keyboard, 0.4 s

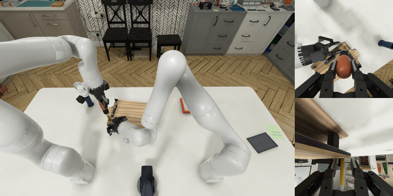R -209 714 391, -63 57 53, -64 1 -77, 35. L -232 552 419, -1 100 -1, -71 0 71, 34. Camera 1581, 0 77 63, 100 0 0

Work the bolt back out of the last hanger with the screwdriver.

R> x1 L> x9
